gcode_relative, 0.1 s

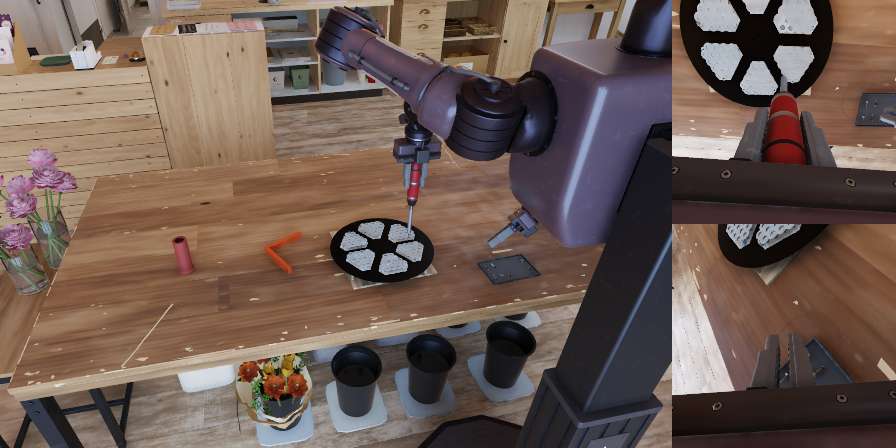R 409 -66 849, 1 75 -66, 78 -42 -46, 8. L 473 162 1035, 0 0 -100, 0 -100 0, 29. Base. Camera -521 563 1644, 80 -16 -58, -20 -98 -1

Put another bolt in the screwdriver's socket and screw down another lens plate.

T1 G91 G1 X-5.7 Y-4.4 Z-2.8 A-4.6 B3.3 C-4.0 S9.0
T2 G91 G1 X3.4 Y20.7 Z-3.7 A0.0 B0.0 C0.0 S0.3
